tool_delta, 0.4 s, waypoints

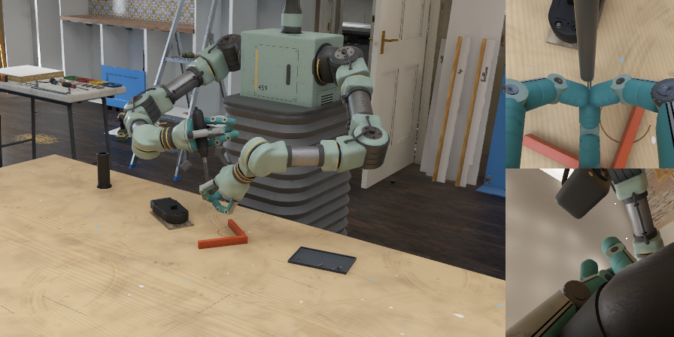R -53 403 1675, 93 -24 -28, 32 15 94, 27, tips 0 27 135, 14 14 156, -16 9 156. L -89 595 1653, -51 68 52, 39 -36 85, 0, tips 0 8 131, 7 -4 131, -6 -4 132. Base. Camera 689, 1 29 96, 100 -3 0

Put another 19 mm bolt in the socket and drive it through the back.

R503501500500501500499t503508493i497495498m502496499 L500500500t500498500i498502498m502502498 B500500500
